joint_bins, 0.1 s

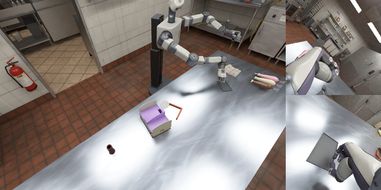R joints 70 7 -82 50 35 -91 104, 700 -126 32, 0 0 -100, 52 -86 0, 3, tips 18 34 106, 18 60 108, 7 43 74, -10 40 66, -21 39 59. L joints 90 55 -97 98 -53 -11 -128, 685 138 381, 30 -95 3, -95 -30 -5, 0, tips 18 -32 122, 21 -41 122, 5 -34 117, -10 -39 74, -22 -38 72. Torso joints 652. Base. Camera 626 -1421 1075, -39 54 -75, 85 52 -7

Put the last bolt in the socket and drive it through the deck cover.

128 127 128 127 128 128 129 9 128 128 128 128 128 128 128 128 128 128 128 128 128 128 128 128 128 128 128 128 128 128 0 128 128 128 128 128 128 128 128 128 128 128 128 128 128 128 128 128 128 128
